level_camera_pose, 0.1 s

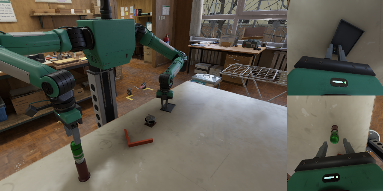R -262 385 448, 0 100 -1, -73 0 69, 54. L 138 583 986, 0 100 0, 97 0 -25, 17. Base. Camera 602, -1 45 89, 100 2 0
R435596362500600499427500569054 L534646496500600500597500475017 B500500500

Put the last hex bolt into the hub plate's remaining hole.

L534646496500600500597499474000
